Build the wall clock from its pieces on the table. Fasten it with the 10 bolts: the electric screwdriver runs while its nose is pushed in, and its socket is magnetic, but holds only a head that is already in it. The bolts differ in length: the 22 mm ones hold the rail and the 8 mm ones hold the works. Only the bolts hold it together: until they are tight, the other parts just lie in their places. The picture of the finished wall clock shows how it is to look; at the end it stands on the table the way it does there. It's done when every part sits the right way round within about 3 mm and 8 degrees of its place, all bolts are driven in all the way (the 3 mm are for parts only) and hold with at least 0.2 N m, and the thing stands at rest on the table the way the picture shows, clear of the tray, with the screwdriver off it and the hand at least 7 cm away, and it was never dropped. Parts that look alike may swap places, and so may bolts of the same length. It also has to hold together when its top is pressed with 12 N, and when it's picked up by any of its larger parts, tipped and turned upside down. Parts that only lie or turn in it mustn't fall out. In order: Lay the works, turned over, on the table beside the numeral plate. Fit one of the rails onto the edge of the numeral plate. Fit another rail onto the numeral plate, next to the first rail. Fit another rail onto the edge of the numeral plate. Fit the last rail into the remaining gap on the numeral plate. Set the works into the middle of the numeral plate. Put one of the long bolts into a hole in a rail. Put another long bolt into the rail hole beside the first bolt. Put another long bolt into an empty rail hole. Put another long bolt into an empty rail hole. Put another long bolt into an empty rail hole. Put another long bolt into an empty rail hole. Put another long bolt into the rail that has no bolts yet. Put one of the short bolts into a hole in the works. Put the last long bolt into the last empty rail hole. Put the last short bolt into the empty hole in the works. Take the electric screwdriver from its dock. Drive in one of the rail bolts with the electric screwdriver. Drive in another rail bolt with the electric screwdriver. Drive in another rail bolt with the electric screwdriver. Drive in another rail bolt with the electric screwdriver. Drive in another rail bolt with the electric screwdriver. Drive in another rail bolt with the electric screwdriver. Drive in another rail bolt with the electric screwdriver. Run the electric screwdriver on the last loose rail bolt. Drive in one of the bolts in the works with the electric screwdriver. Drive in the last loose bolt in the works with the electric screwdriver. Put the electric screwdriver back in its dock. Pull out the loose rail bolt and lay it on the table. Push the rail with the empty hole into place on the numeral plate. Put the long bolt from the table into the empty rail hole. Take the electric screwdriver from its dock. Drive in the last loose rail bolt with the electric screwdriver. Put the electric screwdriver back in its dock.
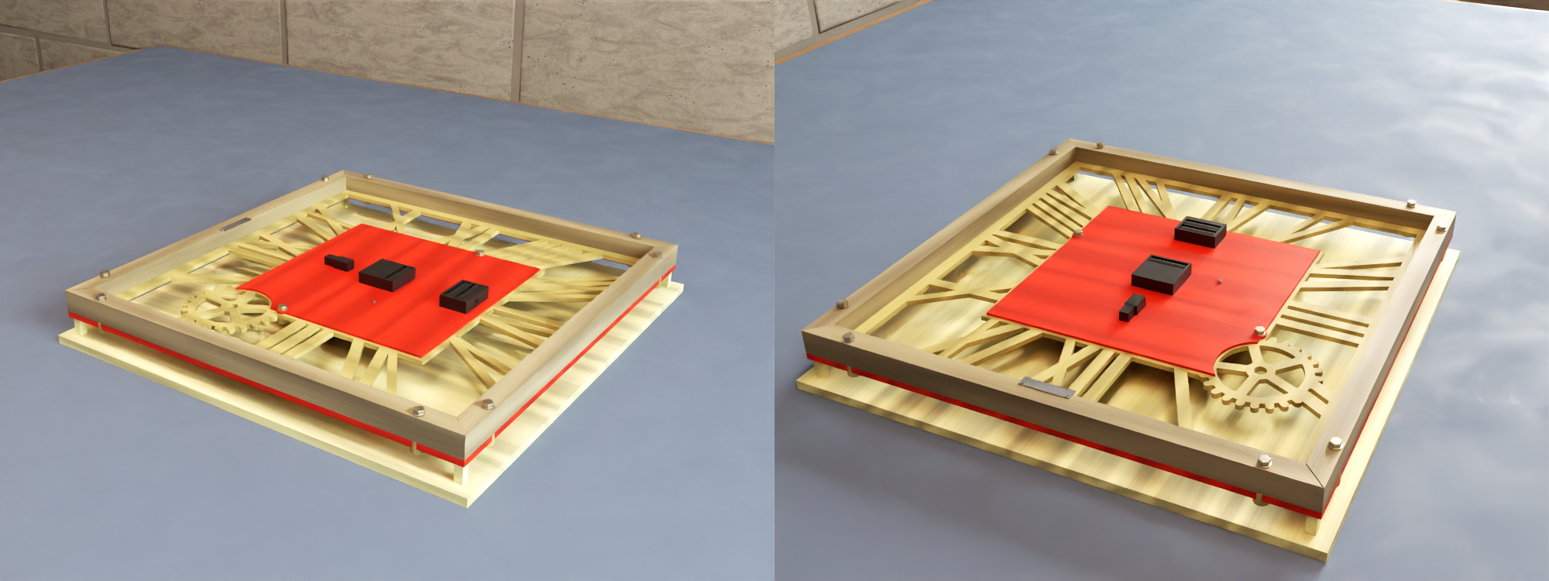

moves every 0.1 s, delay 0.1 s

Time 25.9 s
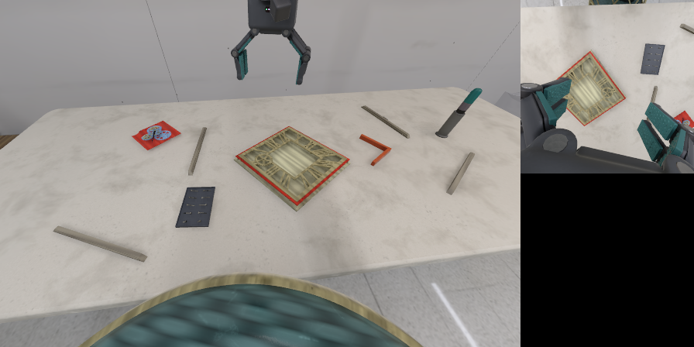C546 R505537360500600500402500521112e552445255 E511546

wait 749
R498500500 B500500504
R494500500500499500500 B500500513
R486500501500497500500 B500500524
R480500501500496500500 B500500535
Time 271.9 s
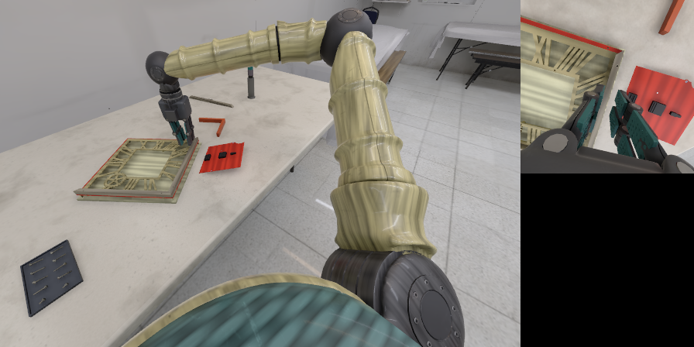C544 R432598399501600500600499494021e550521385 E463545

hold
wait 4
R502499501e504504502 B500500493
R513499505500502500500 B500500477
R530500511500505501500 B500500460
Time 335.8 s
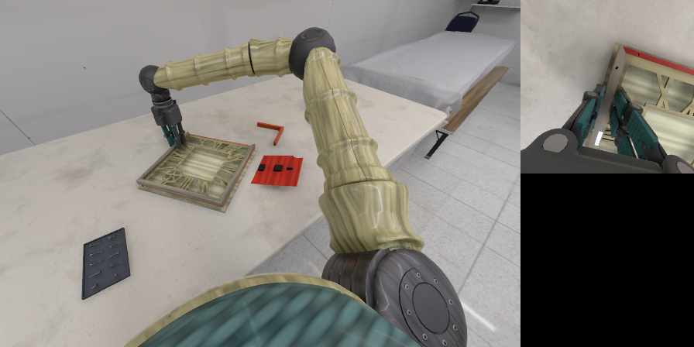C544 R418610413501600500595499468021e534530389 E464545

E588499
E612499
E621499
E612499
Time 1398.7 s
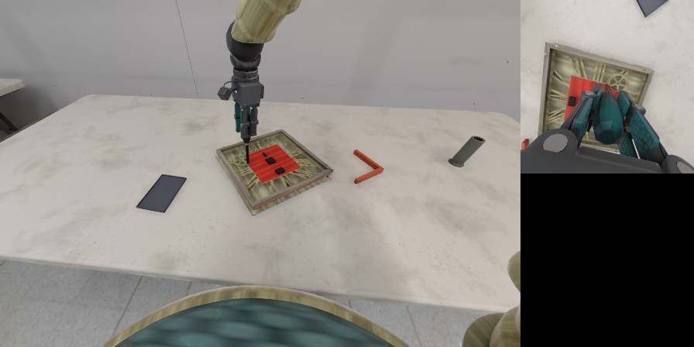C544 R489577383496600498456500590027e537460291 E506544

hold
hold
hold
R500504500
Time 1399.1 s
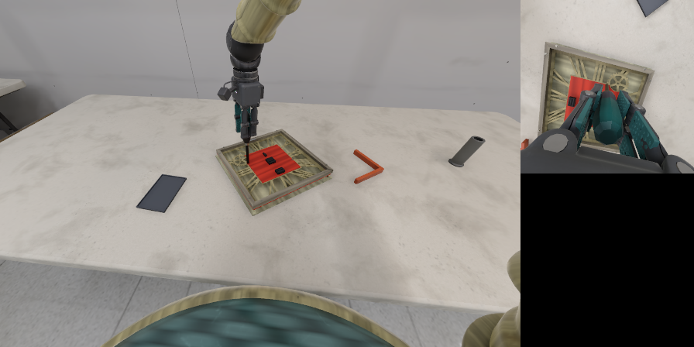C544 R489577383496600498456500590027e537460291 E506544

hold
hold
hold
hold
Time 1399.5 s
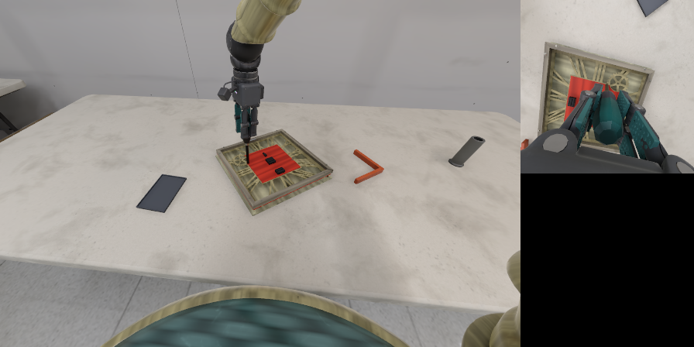C544 R489577383496600498456500590027e537460291 E506544

R499504500
hold
hold
hold
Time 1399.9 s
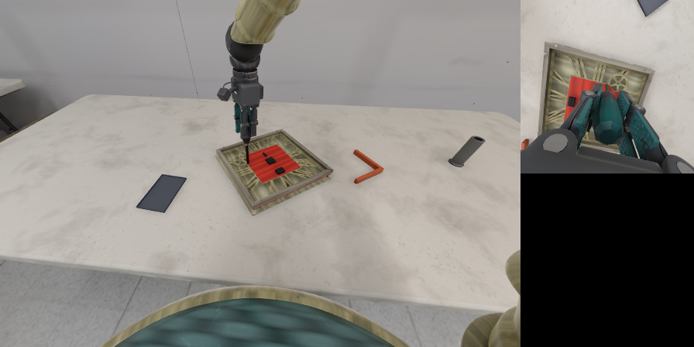C544 R489578383496600498456500590027e536460291 E506544

hold
R500504500
hold
hold
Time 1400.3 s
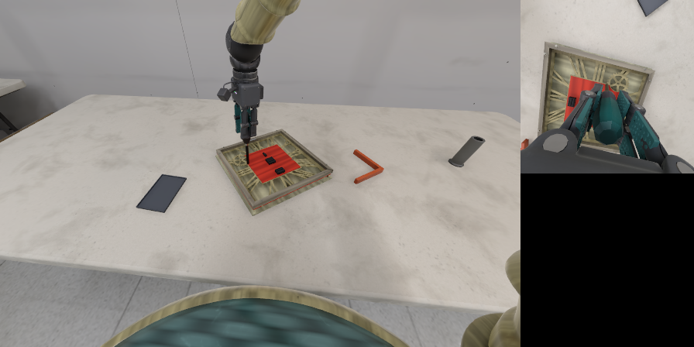C544 R489578383496600498456500590027e536460291 E506544

hold
hold
R500504500
hold
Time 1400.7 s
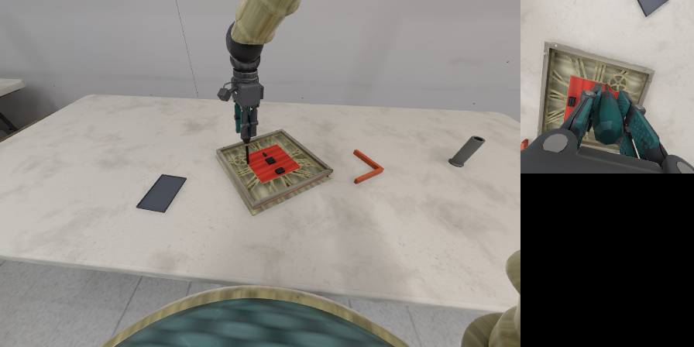C544 R489578383496600498456500590027e536460291 E506544

hold
hold
hold
hold
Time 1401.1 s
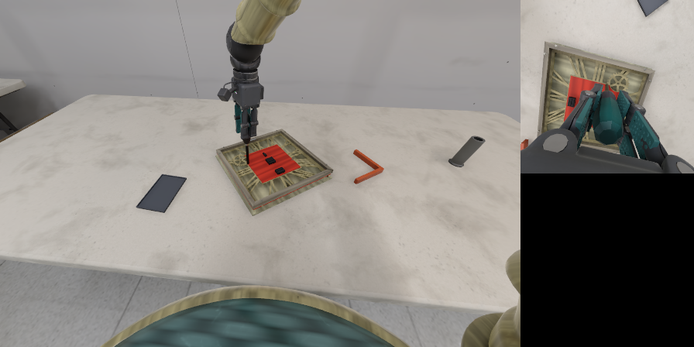C544 R489578383496600498456500590027e537460291 E506544

hold
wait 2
Re449501481
hold
hold
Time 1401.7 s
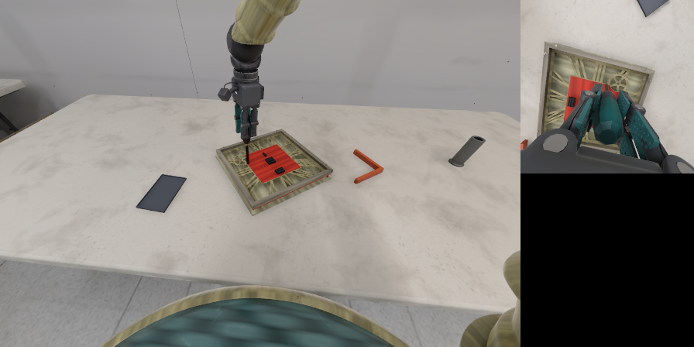C544 R489578383494600498456500590027e525459286 E506544

hold
hold
hold
hold
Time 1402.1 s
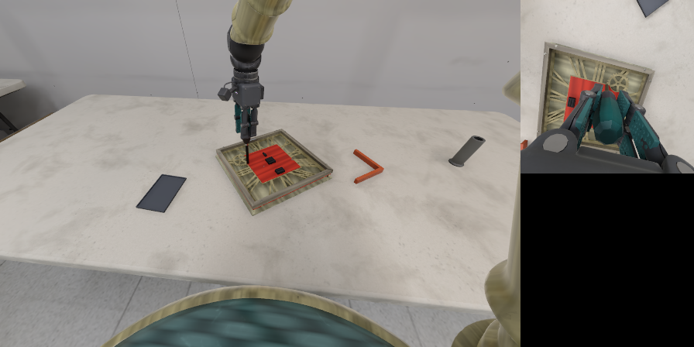C544 R489578383495600498456500590027e524460286 E506544

hold
hold
hold
hold
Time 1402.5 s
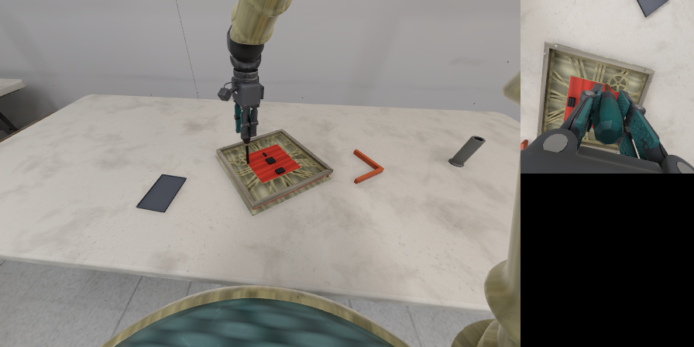C544 R489578383495600498456500590027e524460286 E506544

hold
hold
hold
hold
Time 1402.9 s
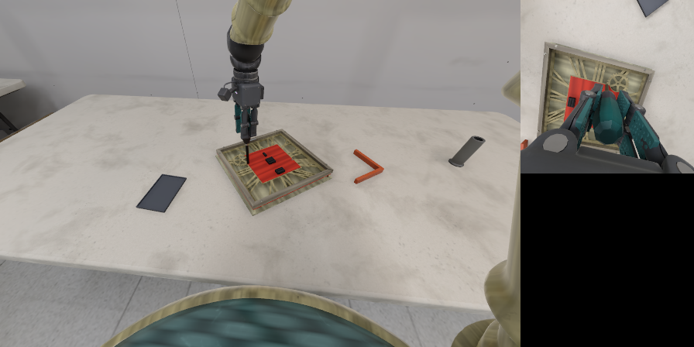C544 R489578383495600498456500590027e524460286 E506544

hold
hold
hold
hold
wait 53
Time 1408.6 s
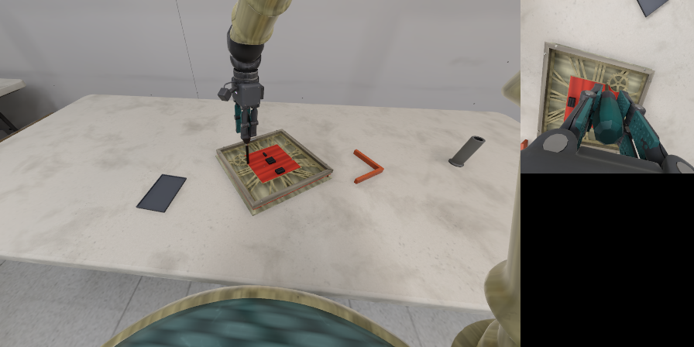C544 R489578383495600498456500590027e524460286 E506544

hold
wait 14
R500495500e507499501
R500481500e522495500
R507470500e536492499
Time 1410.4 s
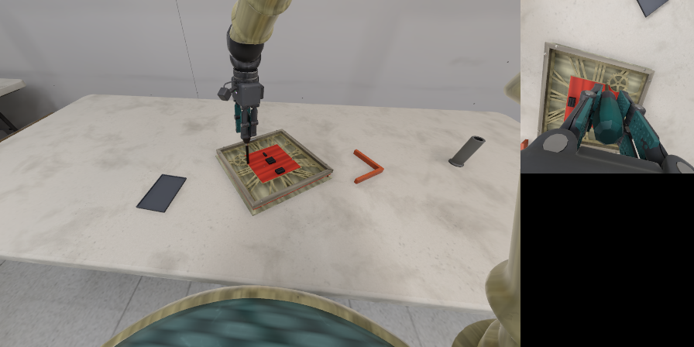C544 R489576383496600498456500590027e529459286 E506544

R517463501
R530471502e530492493
R542485503
R551494505
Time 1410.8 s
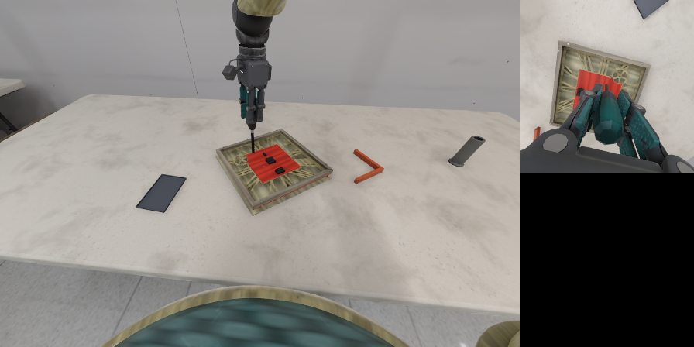C544 R498563384496600498456500590027e543455283 E506544

R553495505
R552494503e532497496
R552494502
R554495503
